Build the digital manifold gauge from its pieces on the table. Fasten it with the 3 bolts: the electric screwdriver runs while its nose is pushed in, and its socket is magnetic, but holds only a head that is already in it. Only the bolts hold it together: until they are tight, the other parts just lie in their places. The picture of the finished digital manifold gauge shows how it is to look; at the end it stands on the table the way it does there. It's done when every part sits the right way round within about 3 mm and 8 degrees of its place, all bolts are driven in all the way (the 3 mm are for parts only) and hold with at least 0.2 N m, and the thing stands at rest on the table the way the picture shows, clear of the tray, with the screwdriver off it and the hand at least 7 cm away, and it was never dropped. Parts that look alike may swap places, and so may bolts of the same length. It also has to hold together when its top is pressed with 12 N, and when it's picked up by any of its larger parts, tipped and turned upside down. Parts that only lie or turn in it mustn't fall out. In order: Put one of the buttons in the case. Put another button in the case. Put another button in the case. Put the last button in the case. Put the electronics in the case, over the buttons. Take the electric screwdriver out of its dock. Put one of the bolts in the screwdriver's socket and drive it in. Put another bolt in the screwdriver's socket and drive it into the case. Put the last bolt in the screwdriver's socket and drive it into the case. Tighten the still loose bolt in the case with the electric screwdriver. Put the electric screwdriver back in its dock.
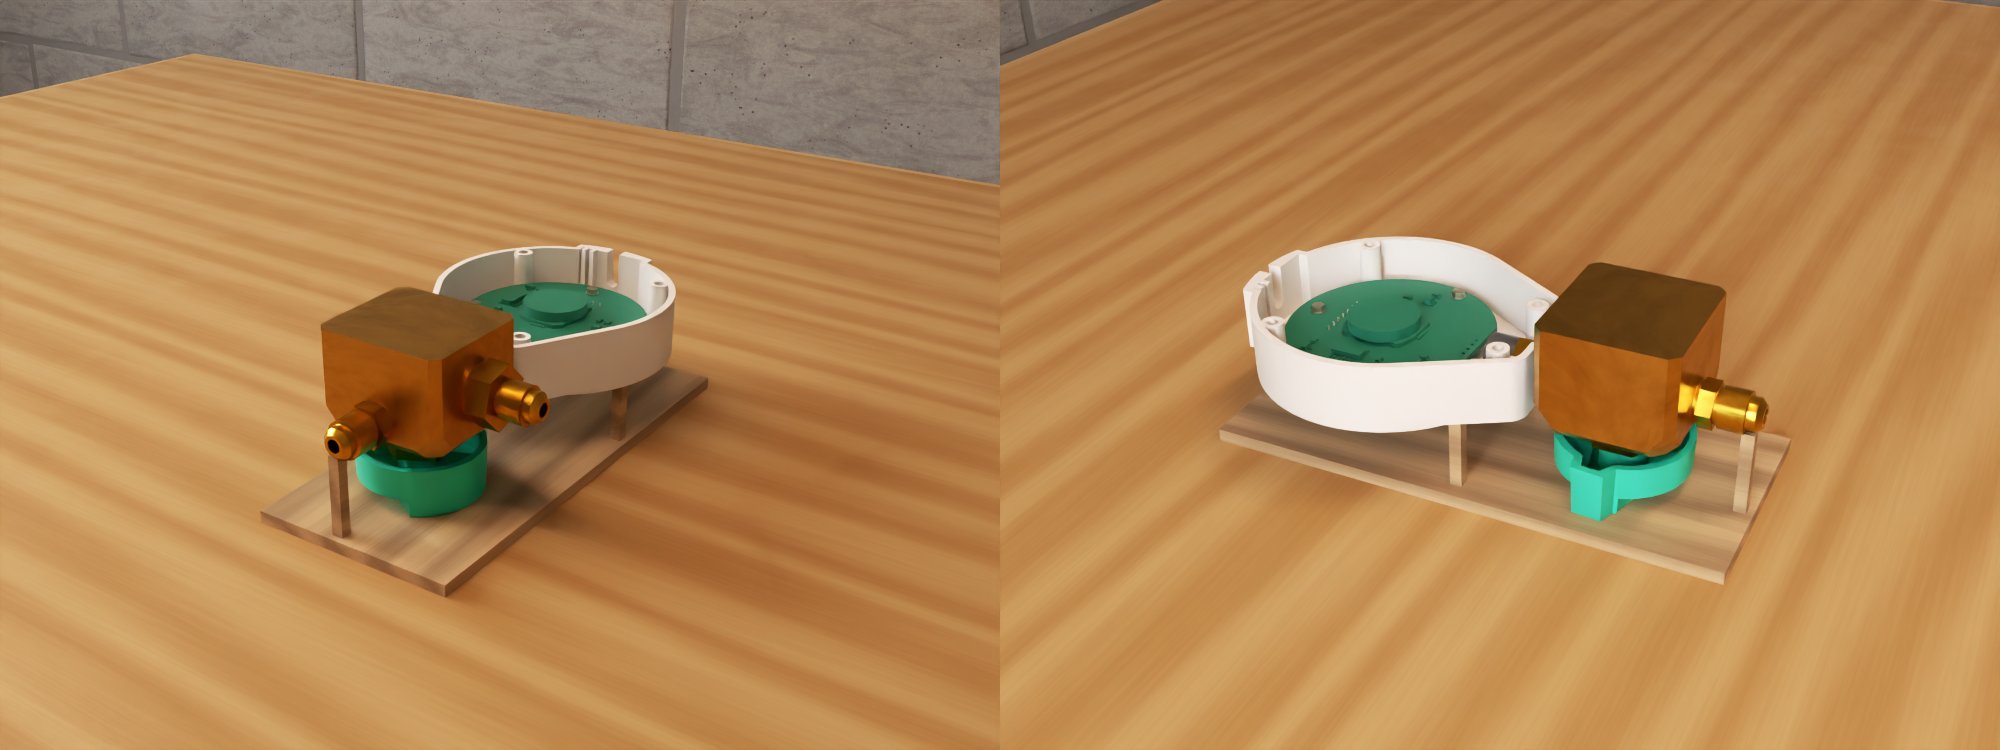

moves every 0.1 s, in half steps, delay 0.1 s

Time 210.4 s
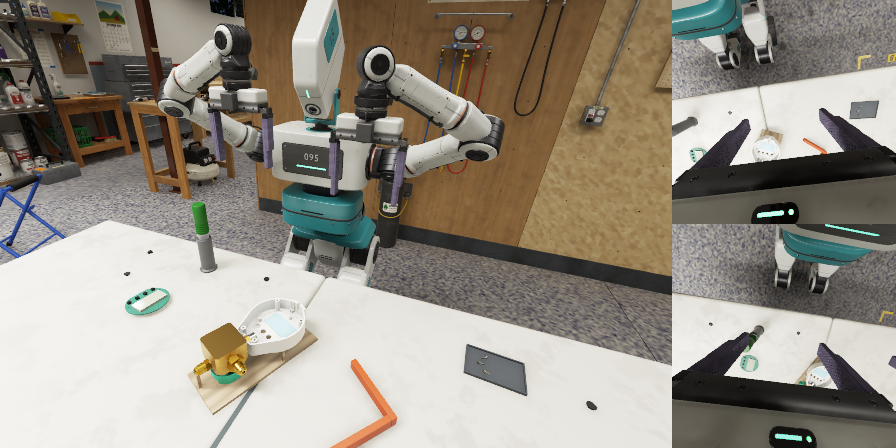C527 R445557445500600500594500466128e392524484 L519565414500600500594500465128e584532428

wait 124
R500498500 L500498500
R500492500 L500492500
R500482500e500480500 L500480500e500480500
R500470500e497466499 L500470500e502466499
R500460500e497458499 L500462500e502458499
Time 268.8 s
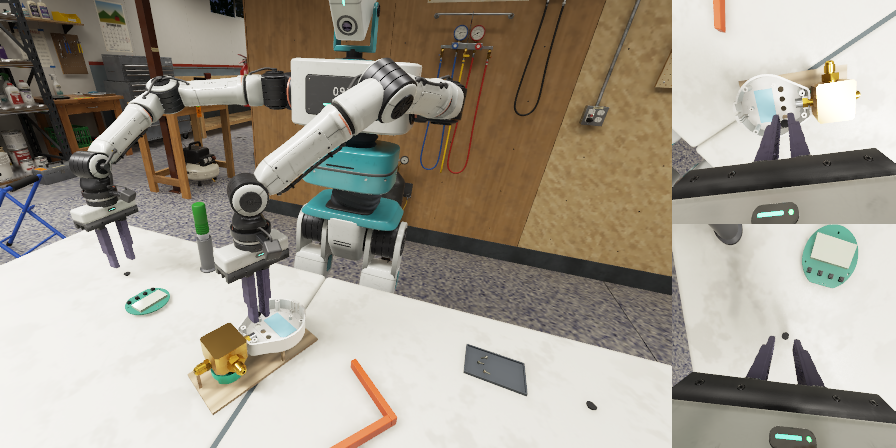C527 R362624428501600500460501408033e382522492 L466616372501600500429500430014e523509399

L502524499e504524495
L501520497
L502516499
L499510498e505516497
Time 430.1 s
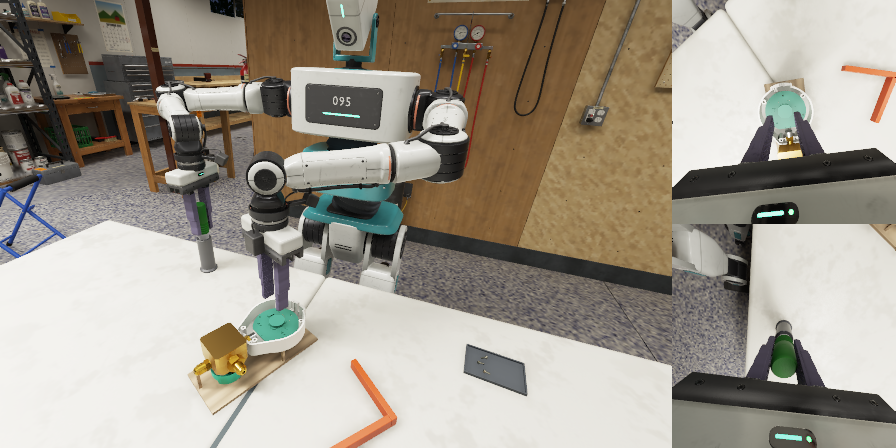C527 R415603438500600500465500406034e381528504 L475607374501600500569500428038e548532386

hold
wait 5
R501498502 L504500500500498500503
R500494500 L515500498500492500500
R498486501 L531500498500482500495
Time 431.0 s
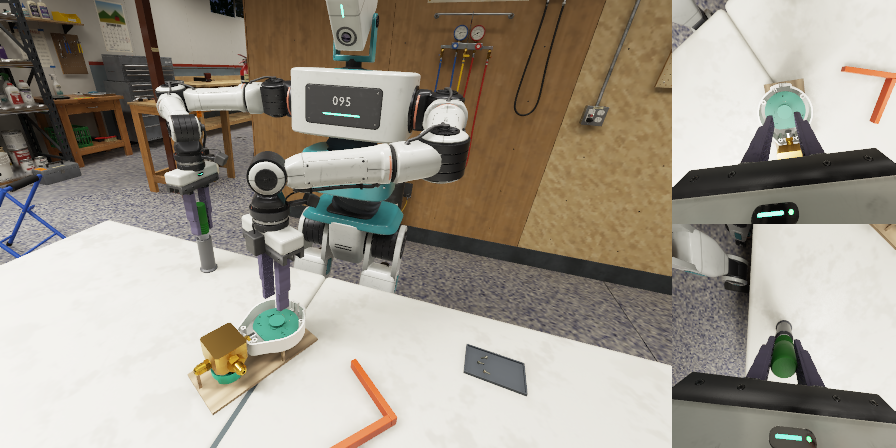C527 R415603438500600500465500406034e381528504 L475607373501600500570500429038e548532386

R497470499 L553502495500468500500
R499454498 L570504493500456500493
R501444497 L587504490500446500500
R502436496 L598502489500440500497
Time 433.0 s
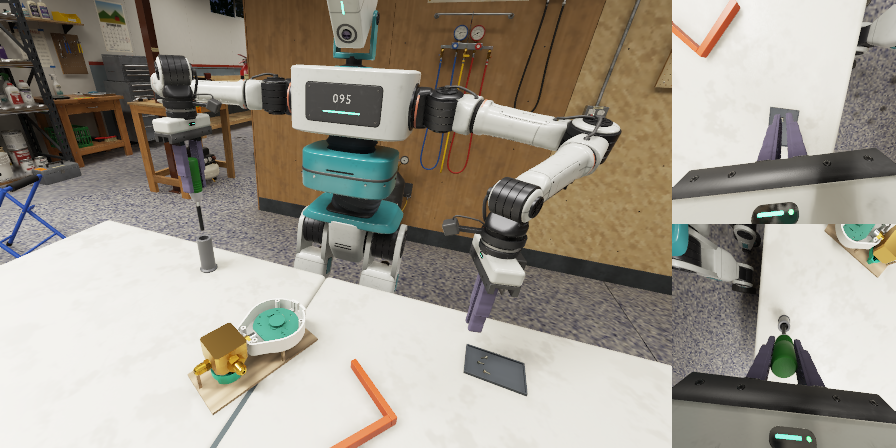C527 R415573438500600500466501406034e381520503 L576610364500600500510500600009e630528410

L584512492500446500500
L570518493500456500500
L548524495499470498500
L528524497499482498500
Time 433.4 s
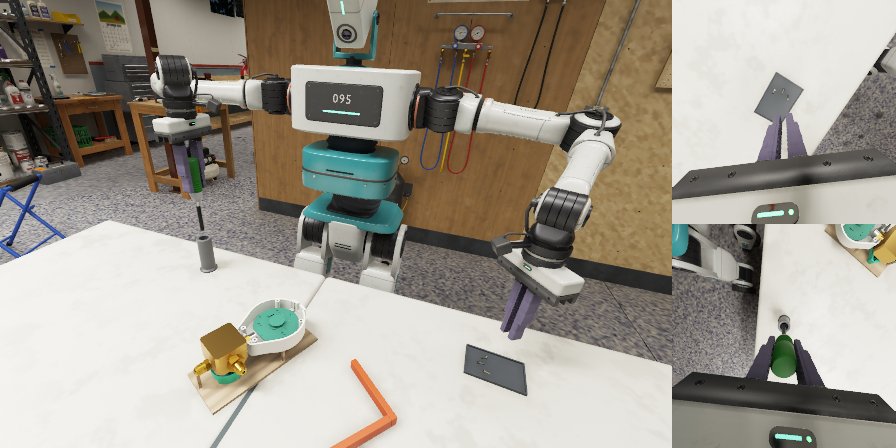C527 R415573438500600500466501406034e381520503 L593614362500600500472499596009e637526419

L512520497
L504516500500498500500
L500508500
hold
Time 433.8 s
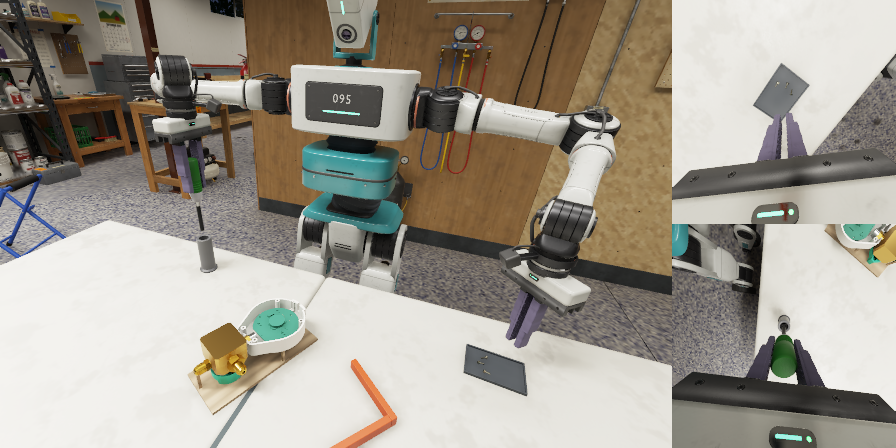C527 R415573438500600501466501406034e381520503 L596618362500600500466500594009e637526420

hold
hold
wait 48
L496502498500506500500
L492502495498516501500
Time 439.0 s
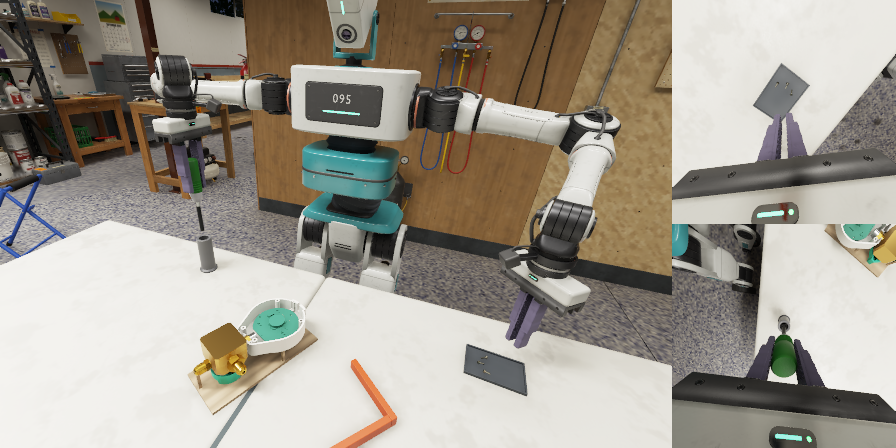C527 R415573438500600500466501406034e381520503 L595618362500600500467500594009e637526420

L486504492494528501500
L478508487492542502500
L475512482492554502500
R500498500 L475514478489562502500
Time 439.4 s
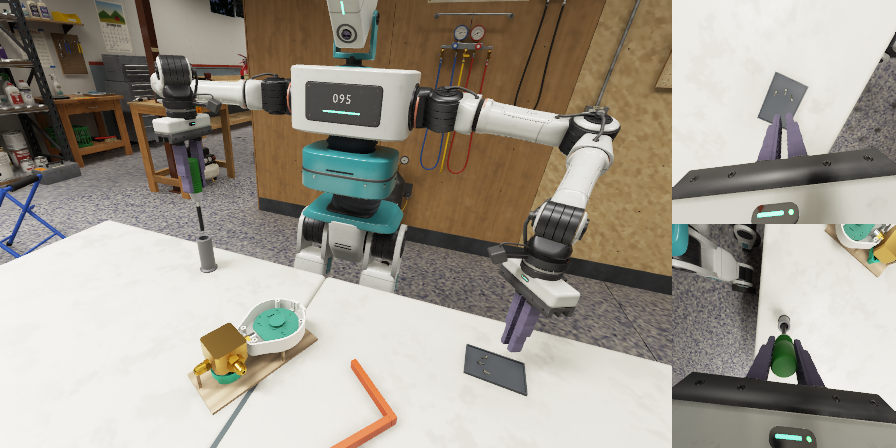C527 R415573438500600500466501406034e381520503 L592619360498600496493504600009e636527419

L476516479488556500500
L479514484490546499500
L487514489495532499500
L492512495497516499500
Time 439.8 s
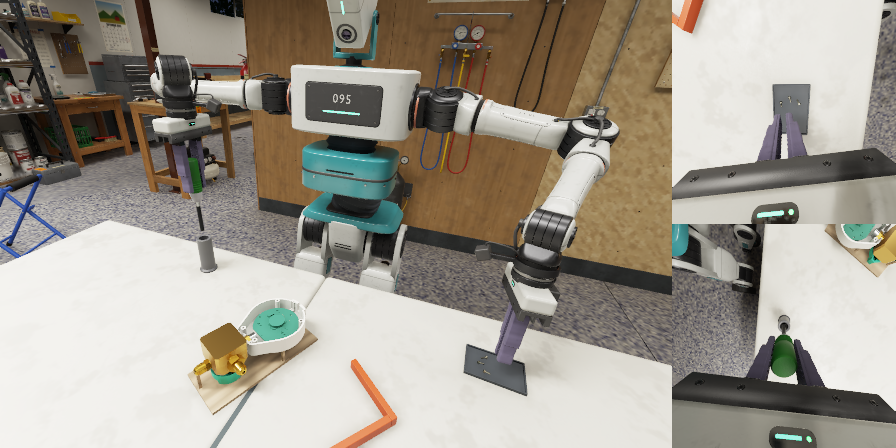C527 R415573438500600500466501406034e381520503 L587622355496599490532511594009e635528416

L496508498498506501500
hold
hold
hold
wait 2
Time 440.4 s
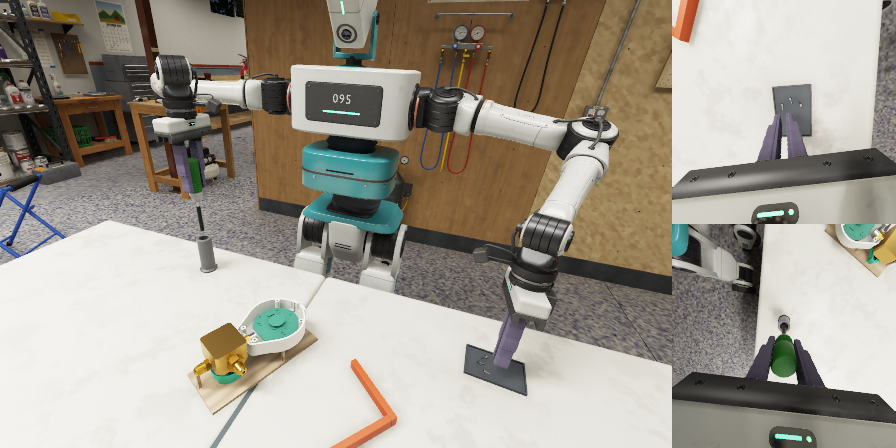C527 R415573438500600500466501406034e381520503 L586624355495599489536512593009e634529416

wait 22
L498502501
L496504500
L492510502500502500500
L491518501
L492526498500502500500
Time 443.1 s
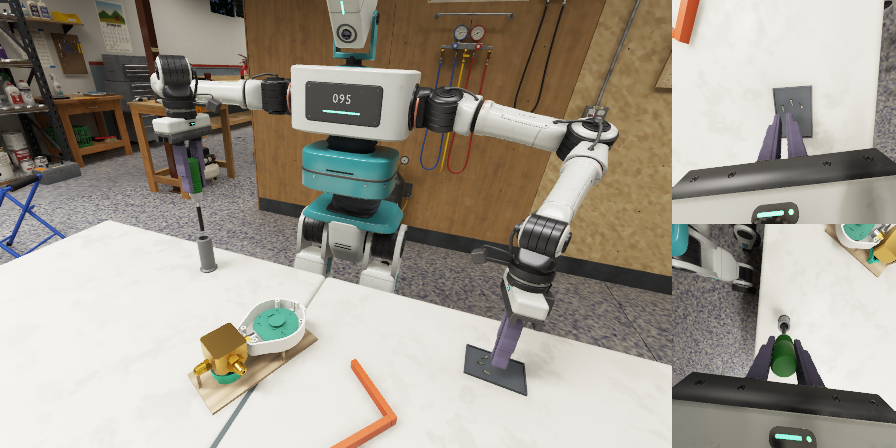C527 R415573438500600500466501406034e381520503 L585625355495599489537512592009e634529415

L492528498500502500500
L495524499500502500500
L497518499
L498514501
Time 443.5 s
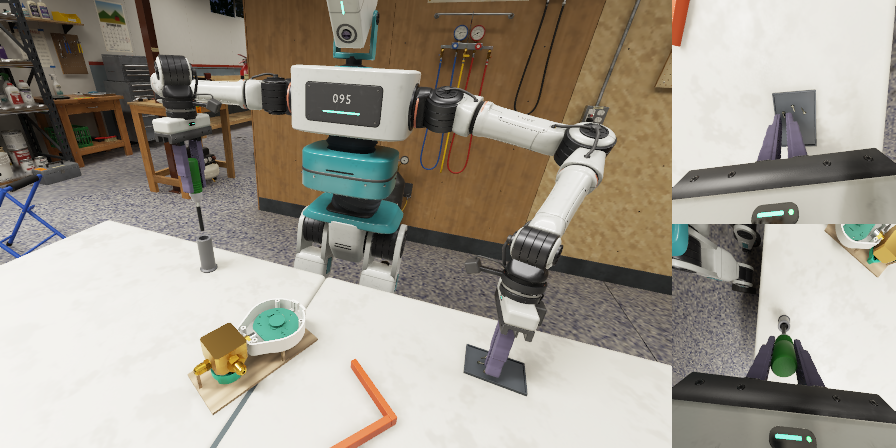C527 R415573438500600500466501406034e381520503 L583630355495599490538512592009e632532413

L500508500
L500504500
hold
hold
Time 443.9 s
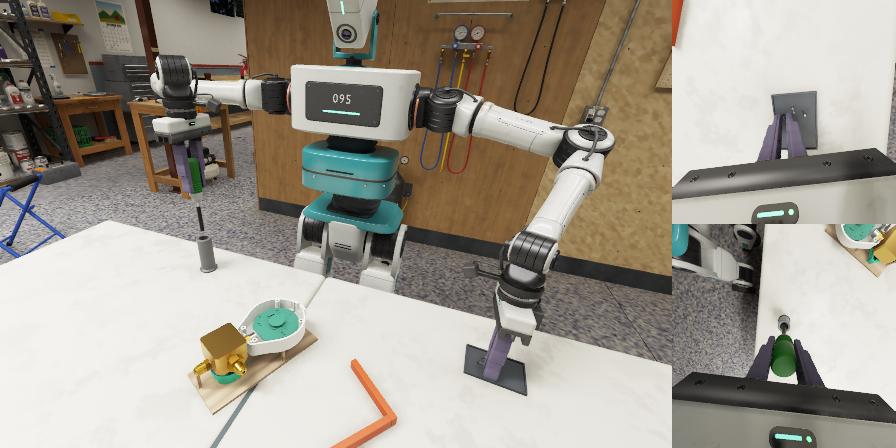C527 R415573438500600500466501406034e381520503 L583632355495599490538512592009e631532413

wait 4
L500500500
L499498498500500500503
L501498497500500500497
hold
L500500500
hold
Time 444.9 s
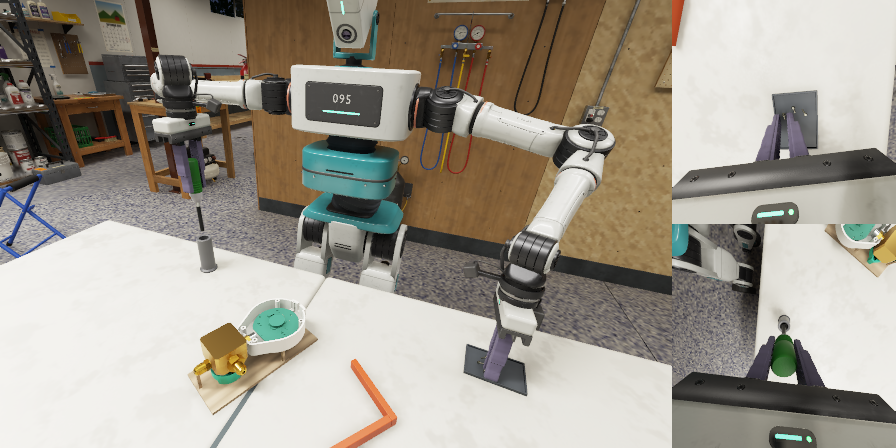C527 R415573438500600501466501406034e381520503 L583632354495599490538512592012e631532412

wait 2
L503500501
L508500502
L510500501
L510498501
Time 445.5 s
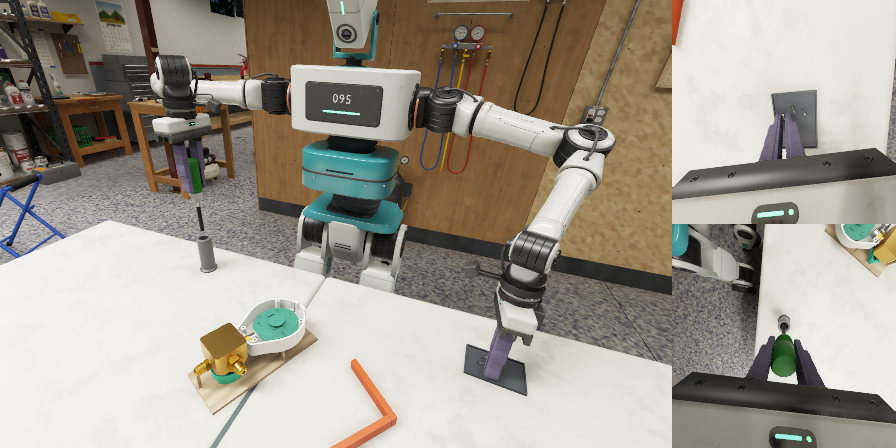C527 R415573438500600500466501406034e381520503 L584632355495599489538512592006e632532413

hold
L502500499500500500505
hold
hold
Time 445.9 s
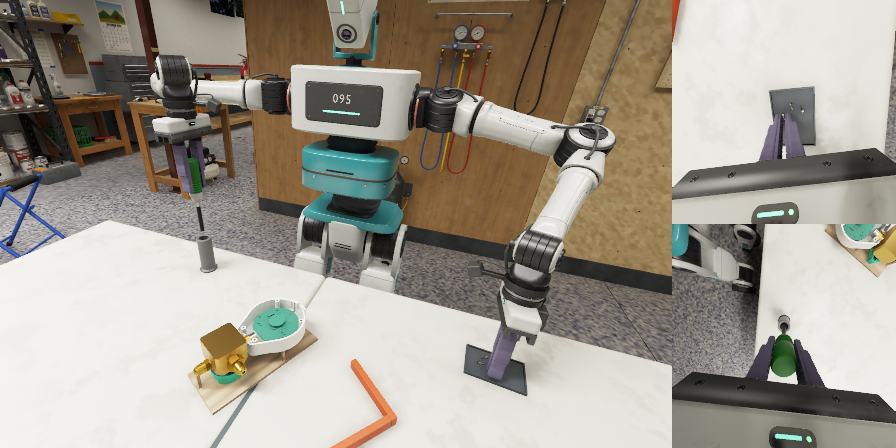C527 R415573438500600500466501406034e381520503 L585632355495599489538512592006e632532414

hold
hold
hold
hold
hold
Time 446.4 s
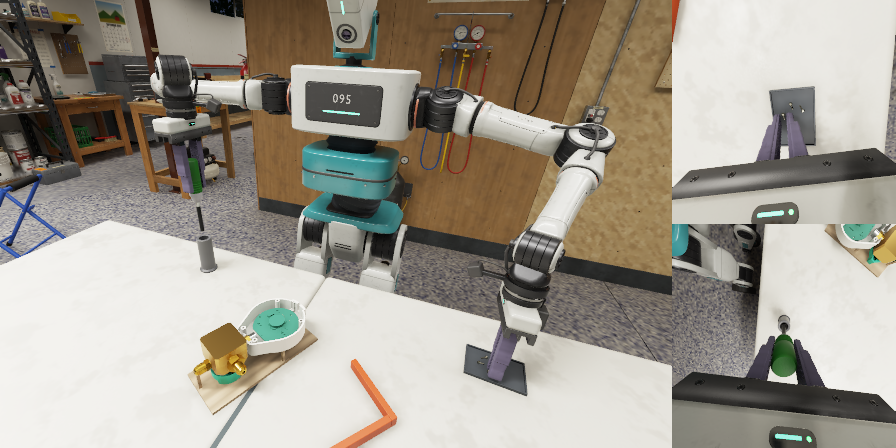C527 R415573438500600500466501406034e381520503 L585632355495599490538512592011e632532413

hold
L503500501503500498500
L504500500507500496500
L505500497510500497500
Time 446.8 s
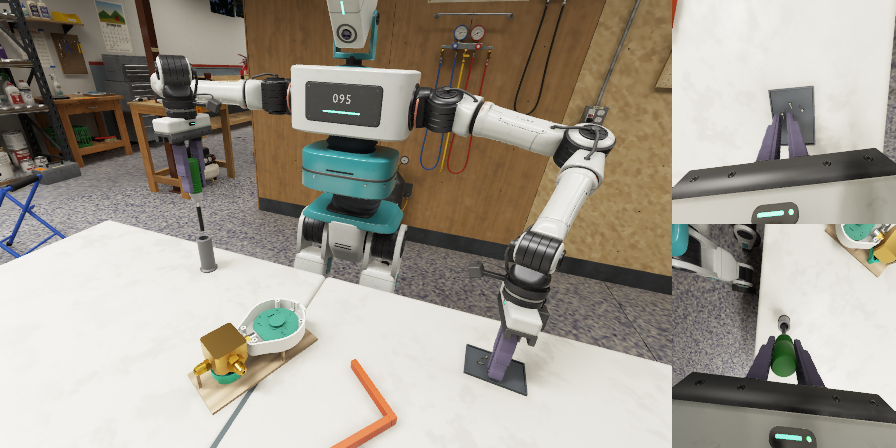C527 R415573438500600500466501406033e381520503 L586632355496599491538510592011e632532413

L505500497510500497500
L505500497509500495500
L506500499509500495500
L504502500505500497500
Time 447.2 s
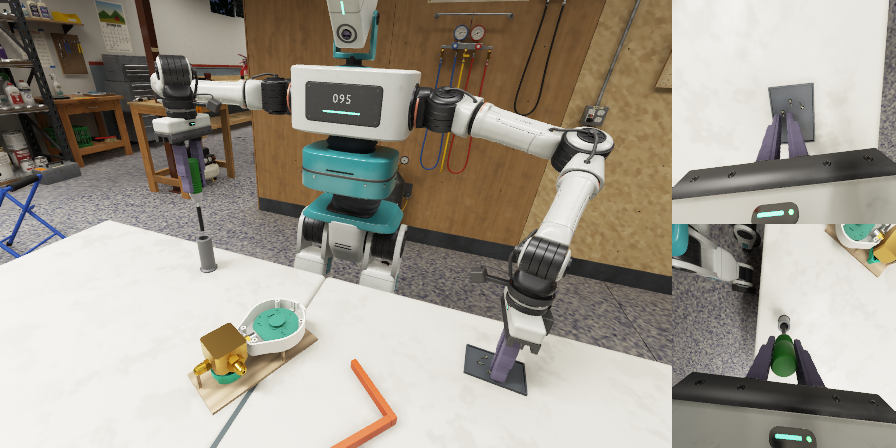C527 R415573438500600500466501406033e381520503 L587632354499600498538502592011e629533410

L500504500
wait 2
L500500500500500500497
hold
L500500500500500500504
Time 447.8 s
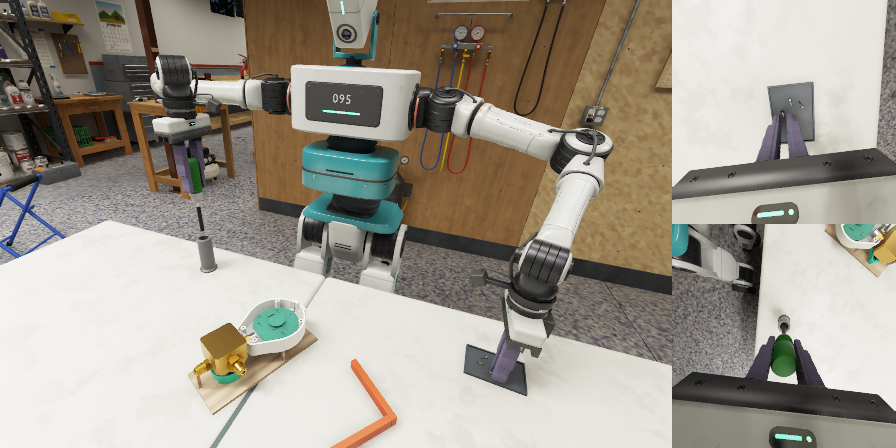C527 R415573438500600500466501406033e381520503 L587633354500600500538500592011e628534409

hold
hold
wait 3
L498500501
L497500502
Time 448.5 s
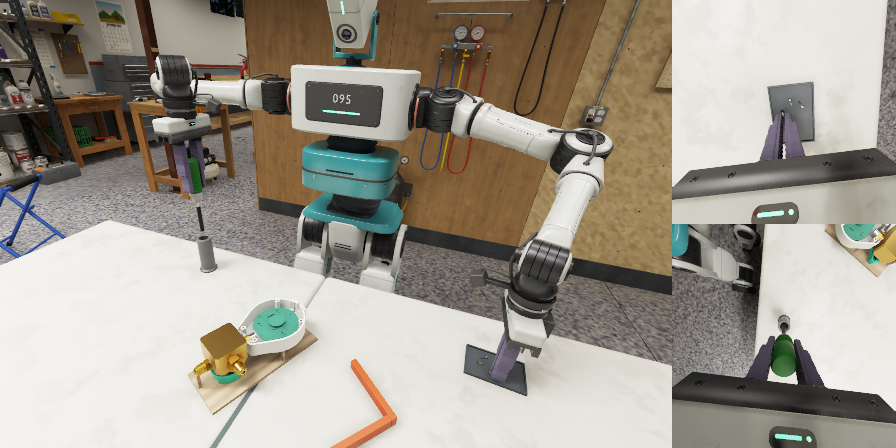C527 R415573438500600500466501406033e381520503 L587633354500600500538500592005e628534409

L495500503
L497500502
hold
L500500500500500500495
hold
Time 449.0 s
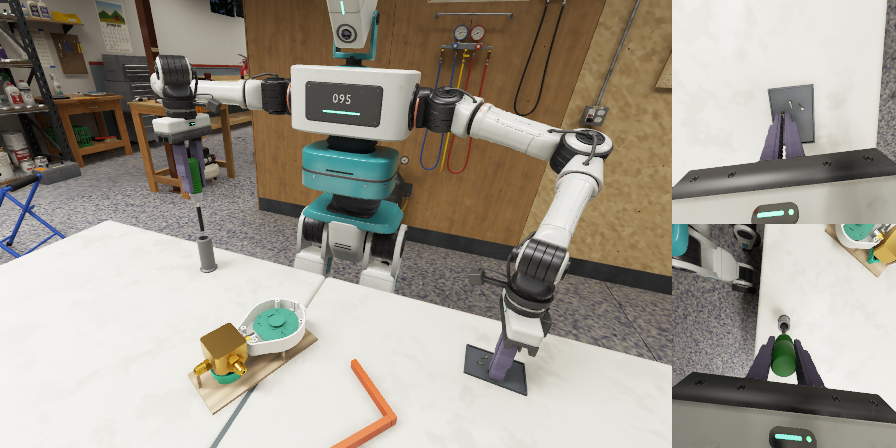C527 R415573438500600500466501406033e381520503 L586633354500600500538500592005e628534409

hold
hold
hold
hold
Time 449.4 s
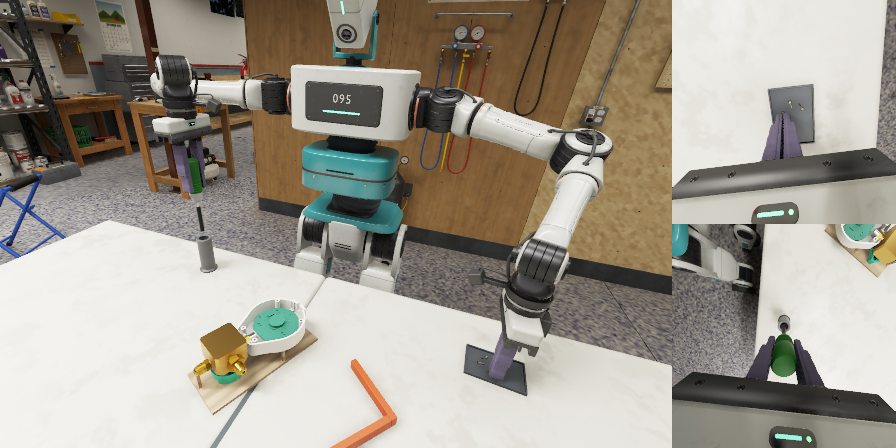C527 R415573438500600500466501406033e381520503 L586633354500600500538500592002e628534409

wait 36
R507498496 L500496500
R517500490 L500492500
R532500479 L495484503502500503500
R546502468 L486478508505500509500
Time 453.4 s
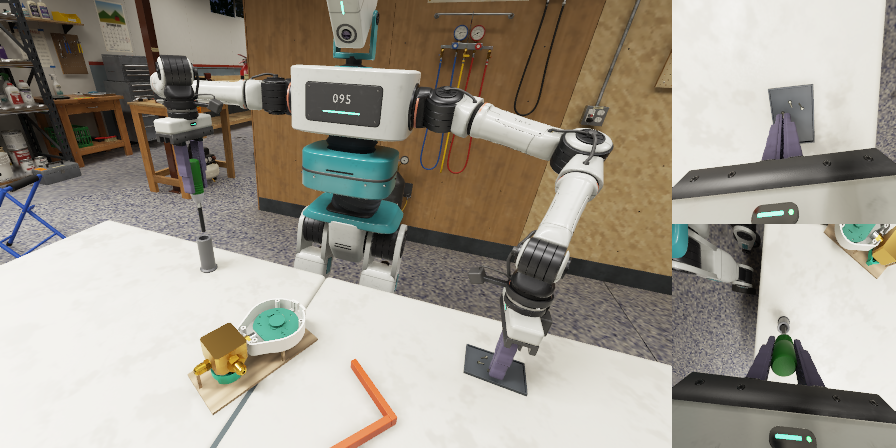C527 R416573437500600501466501406033e381520501 L586632354500600500538500592002e628534409

R562502456 L467476510508500518500
R575500446 L444478515510500529500
R582500442 L420482522513500539500e498498497
R585504443 L402488530519498547500
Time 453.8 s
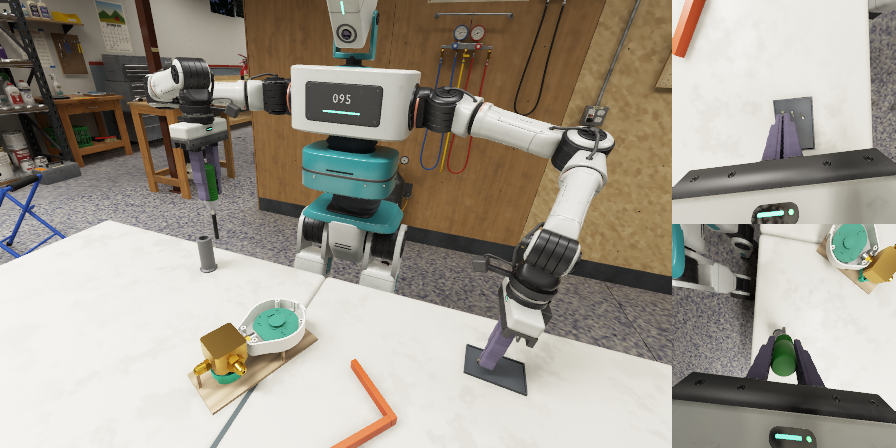C527 R430574427500600501465501406033e383520484 L579627357487599505538500592002e629533410

R588506444e540494407 L393488531522498552500
R590506447 L392486534521498555500
R589504445 L393484531521498555500
R586504442 L391482532521498555500
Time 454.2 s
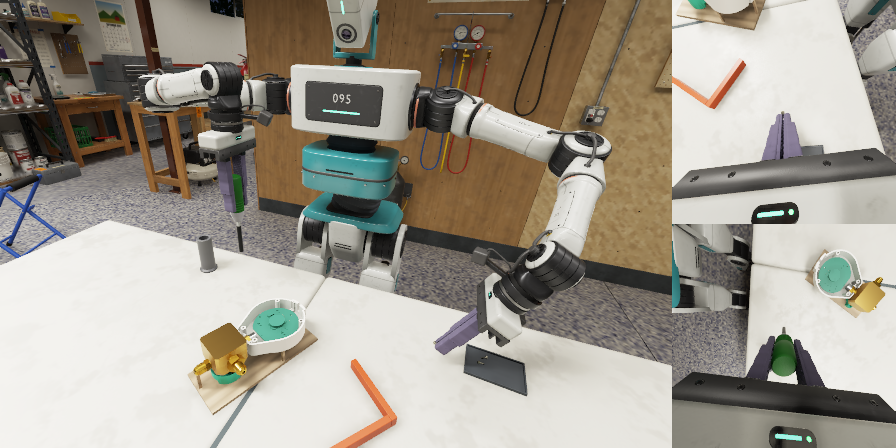C527 R449575415500600501465501406033e393520462 L556624364451585519537501593002e627536408

R583504440 L392480534521500555500
R584502441 L395480534520500553500
R583500444 L398478532522498552500
R580498443 L402474530521498551500
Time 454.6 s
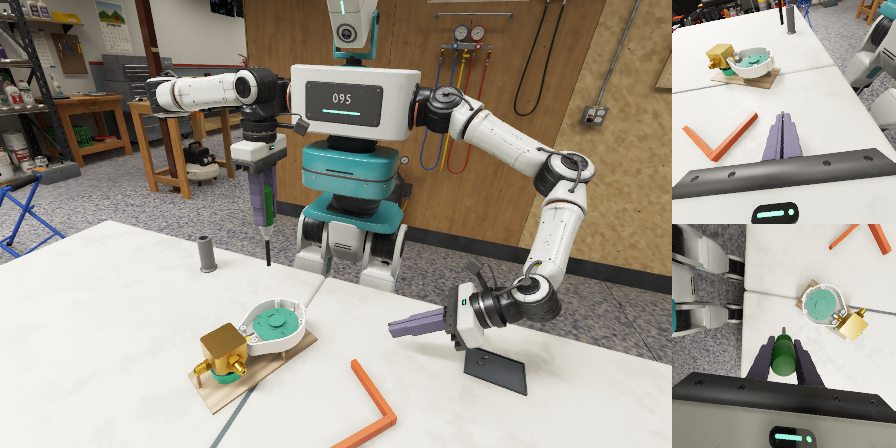C527 R468576402500600502465502406033e408520444 L532619371422554530536501593002e620547406

R579496442 L406478530519498544500
R580498443 L412484529514500536500e451552496
R575500446 L426492525509500523500
R567502451 L442496520504500511500
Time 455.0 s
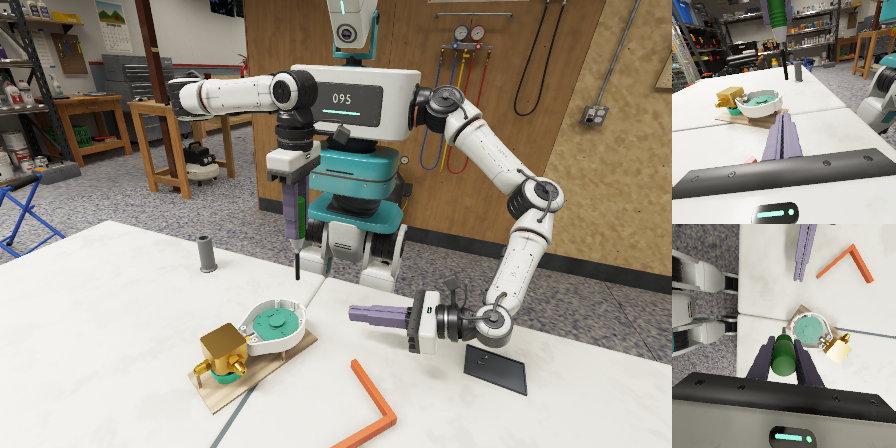C527 R486577390500600502465502406033e426519433 L511615377409521535536500593002e610561405

R550502463 L459498517503498505500
R533500478 L474500511
R518498487 L487500505500500500500
L495500503
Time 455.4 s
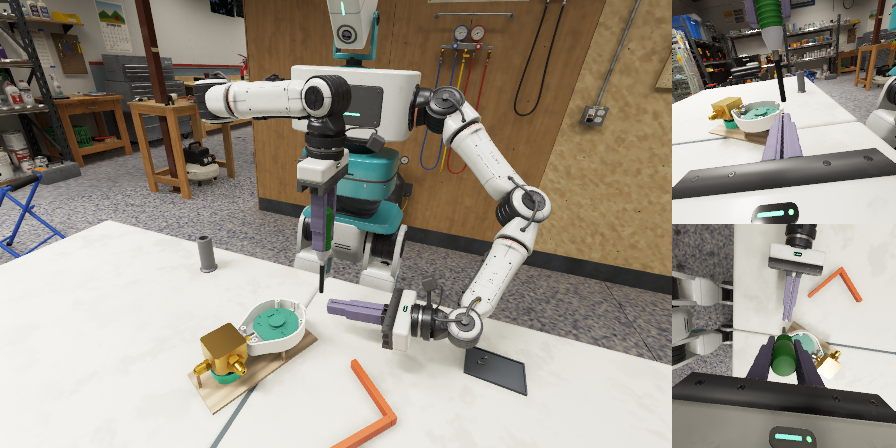C527 R498577382500600501465501406033e440518428 L501614380407514534535500594002e605565405

hold
hold
hold
hold
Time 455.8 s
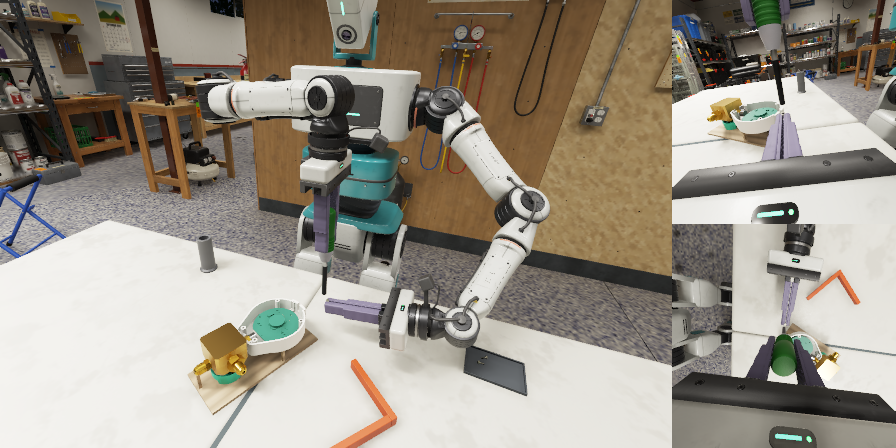C527 R499577381500600501466501406033e441518428 L501614381407514535535500594002e605565405

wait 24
R502500499
R505502497
R507506496
R507508496
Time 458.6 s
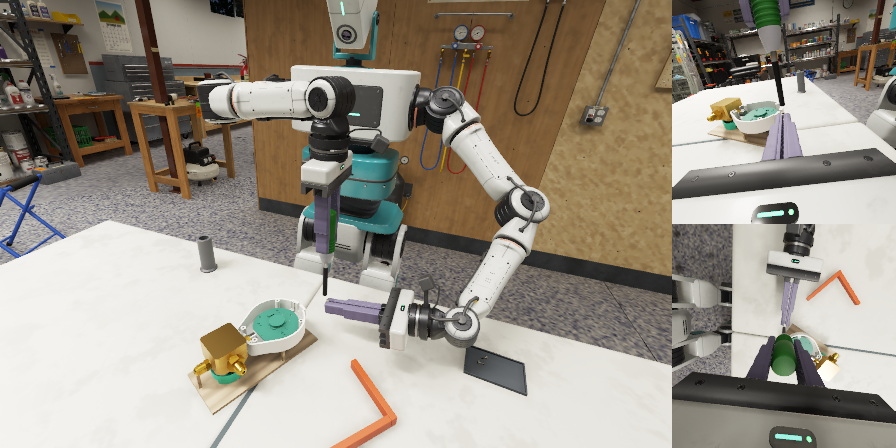C527 R500578381500600501465501406033e442518428 L501614381407514535535500594002e605565405

R507510496
R505510497
R502510499
R500510500
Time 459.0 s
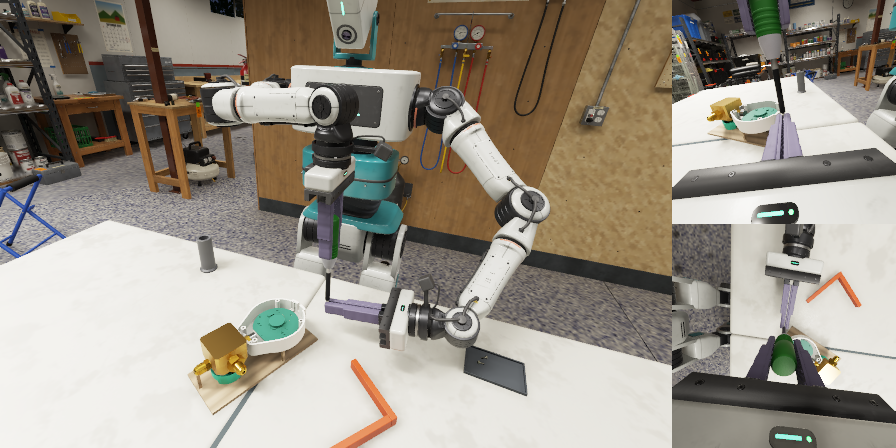C527 R501580380501600501466501406033e443520427 L501614381407515535535500594002e605565405

R498512501
R498512501
R498510501
R497508499
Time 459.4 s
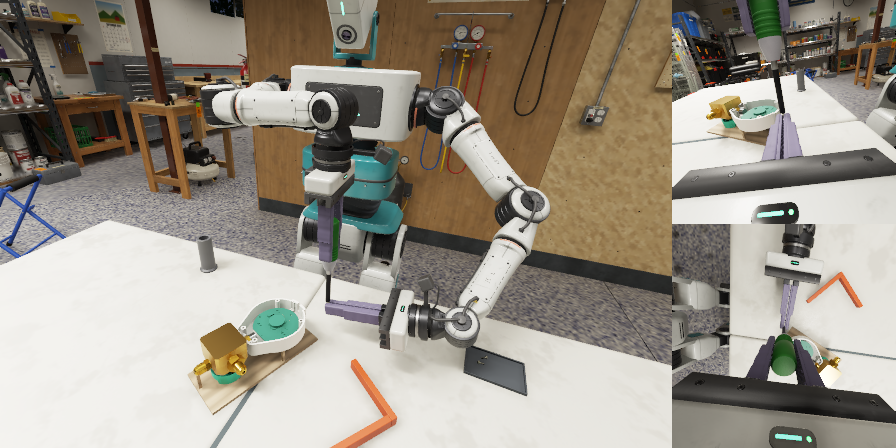C527 R501582380501600501466501406033e443520427 L501615381408516535535500594002e605565405

R497508499
hold
hold
hold
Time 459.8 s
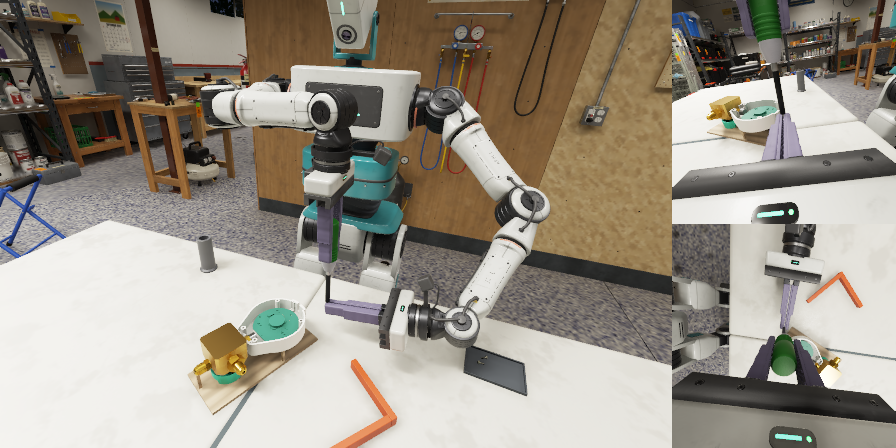C527 R501582380501600501466501406033e443521427 L501615381408515535535500594002e605565405

hold
R498504501
R498500501
R498498501
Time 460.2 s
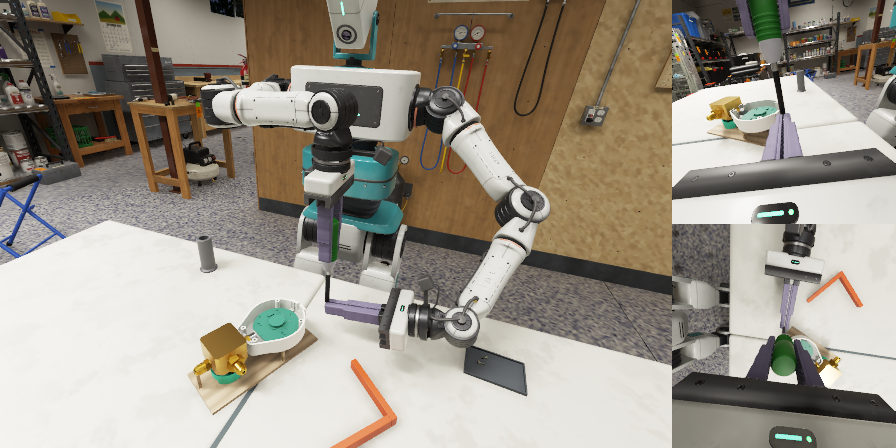C527 R501582380500600501466501406033e443520427 L501615381408515535535500593002e605565405

R498498501 L500496500
R500498500
hold
R501500502
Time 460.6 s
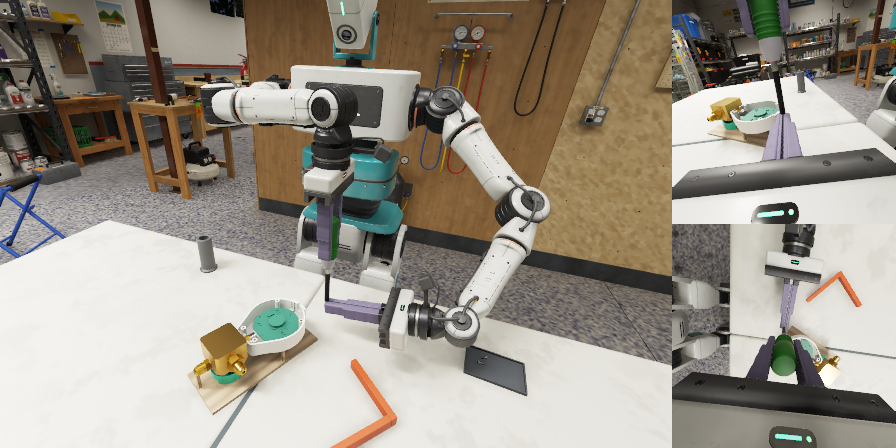C527 R501581380500600501465501406033e443520427 L500614381407515535535500594001e605565405

hold
hold
L500500500500500500514
L500500500500500500513
R500500500
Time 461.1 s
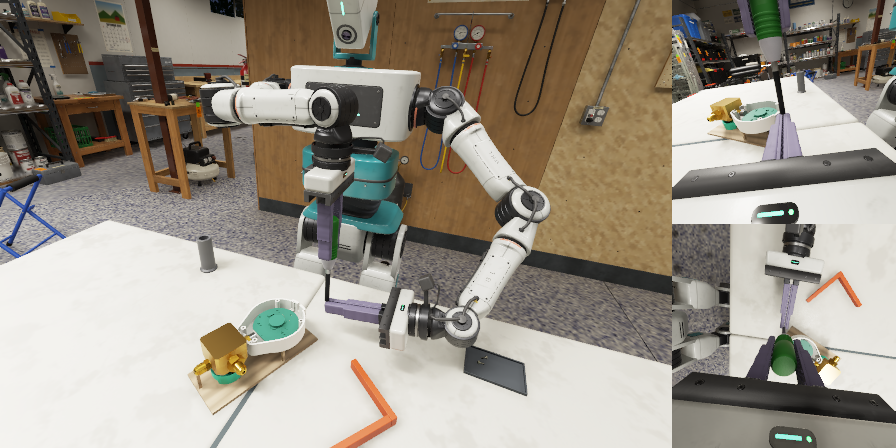C527 R501581380500600501465501406033e443520427 L501614381407515535535500594001e605565405

hold
hold
hold
hold
hold
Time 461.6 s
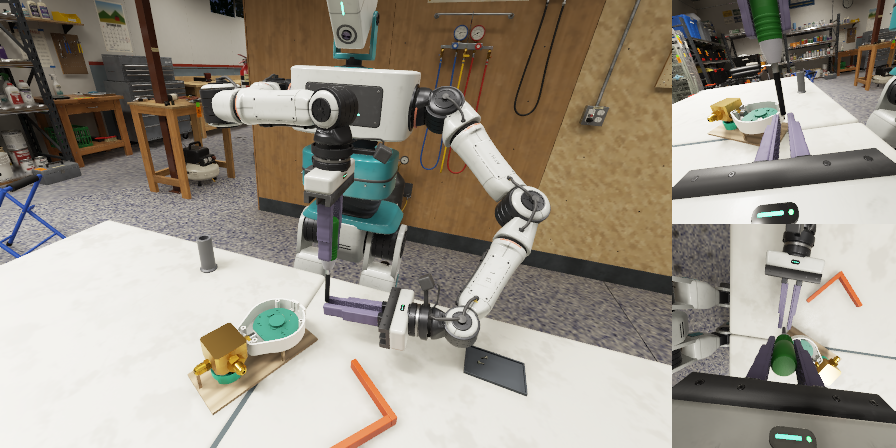C527 R501581380500600501465501406033e443520427 L501614381407515535535500594014e605565405

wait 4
R498492501
R498486501
R500480500
R502478499
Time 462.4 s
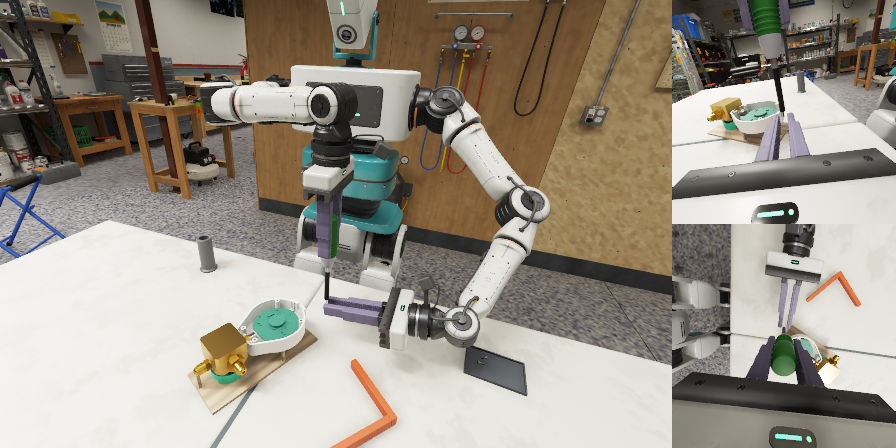C527 R500579381500600501465501406033e443519427 L501614381407515535535500594014e605565405

R502478499
R500482500
hold
R500496500
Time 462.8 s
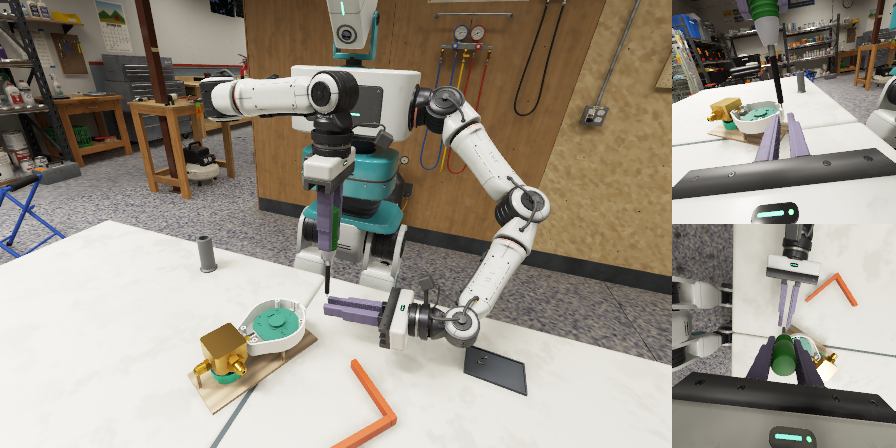C527 R501576380500600501465501406033e443517427 L501614381407515535535500594014e605565405

hold
hold
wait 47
R493498500 L508500498
R480498498 L519500493
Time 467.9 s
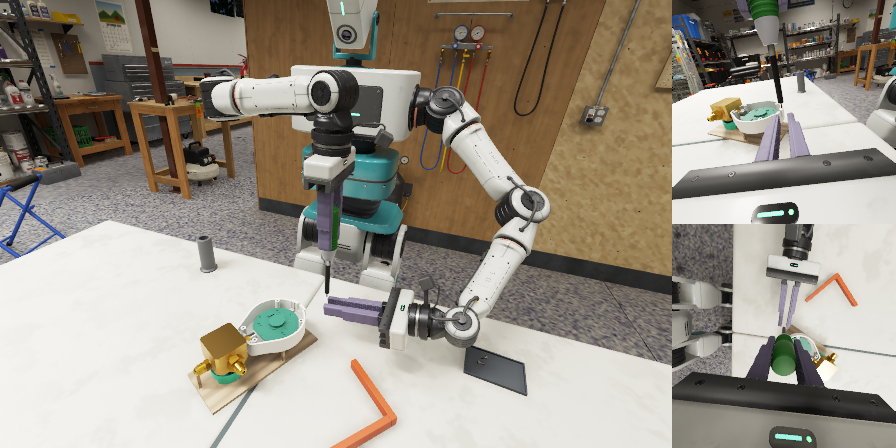C527 R500575380500600501466501406033e443517427 L501614381407515535535500594014e605565405

R460498496 L540500486498500497500
R440496493 L559500479498500492503
R419498492 L578502475495500480500
R404502491 L591504474492500467500
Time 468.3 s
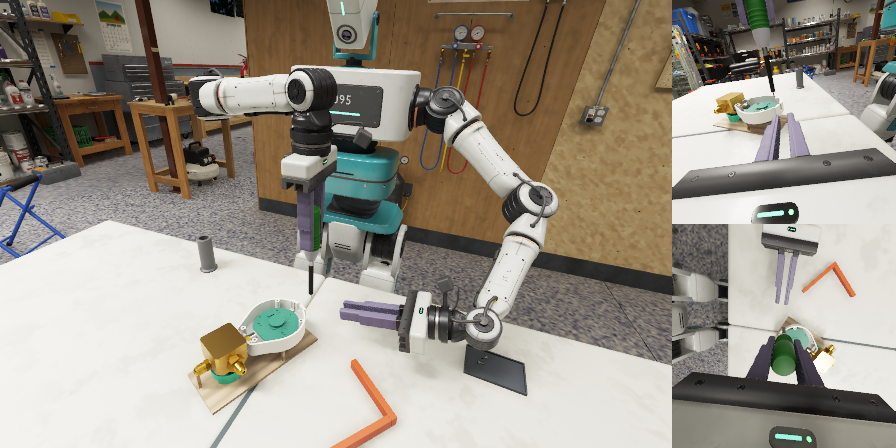C527 R490575379501600501466501406033e437517429 L511614377408520535535499594014e609562406

R405506493 L599508474488498456495
R416510496 L602514477485498446494
R433518497 L606512479483498440500e553416511
R451526499 L611506479483496440504
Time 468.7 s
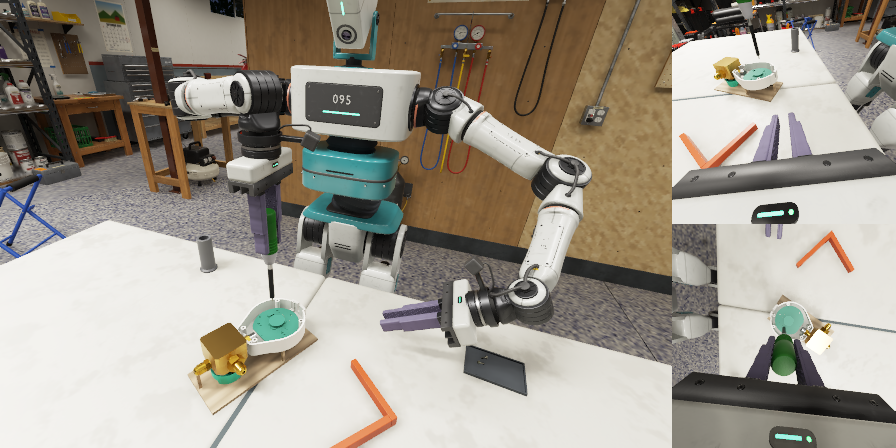C527 R470577377501600501465501406033e424518434 L533617372421554530533496594017e622547407

R471530498 L615502478483496440500
R490530499 L615500478482496438500
R497524499 L614504477482494438500
R500514500 L615508474482494438500
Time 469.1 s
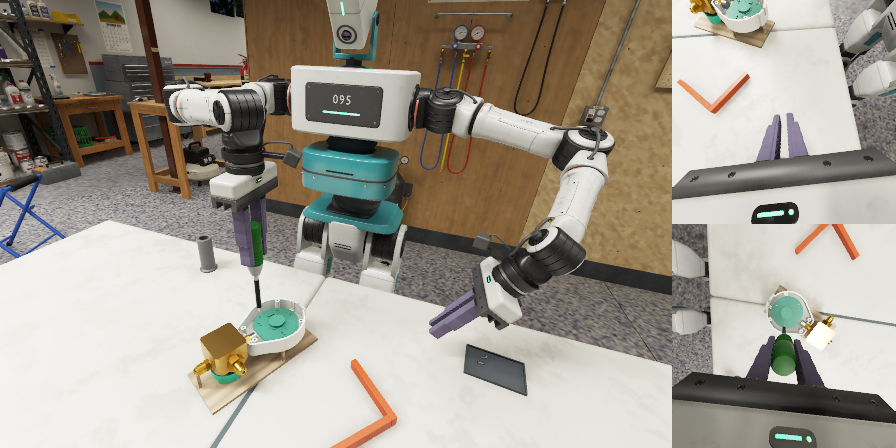C527 R465584377501600501466501406033e419522436 L559617367454587517527495596011e631533412

R500506500 L607512472483496443500
L592512471483496452503
L570516477488496463500
L549520485492498475496
